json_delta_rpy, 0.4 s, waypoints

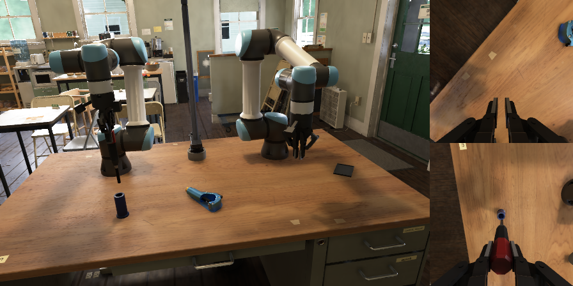R 471 -323 330, 1 0 -100, -100 6 -1, 27. L 554 334 231, 1 0 -100, -72 -69 -1, 12. Camera 1472 -83 659, -92 12 -37, 14 99 -4

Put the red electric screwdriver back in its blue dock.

{"right": {"position": {"x": 1.8, "y": -6.9, "z": -73.8}, "rotation": {"roll": -0.6, "pitch": 0.0, "yaw": -0.5}, "grip": 0.00}, "left": {"position": {"x": 0.0, "y": -0.1, "z": 0.0}, "rotation": {"roll": 0.1, "pitch": 0.0, "yaw": 0.0}}}
